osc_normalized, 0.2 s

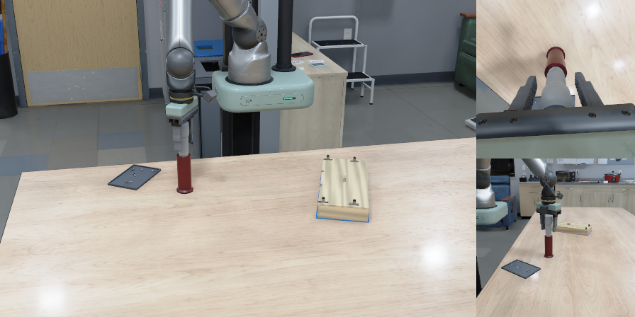R 465 -273 147, 0 0 -100, 86 -51 0, 56. Base. Camera 2040 -420 771, -90 17 -39, 19 98 0

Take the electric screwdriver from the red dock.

[-0.004, -0.003, 0.001, 0.000, 0.000, 0.000, 0.54, 0.000, 0.000, 0.000]
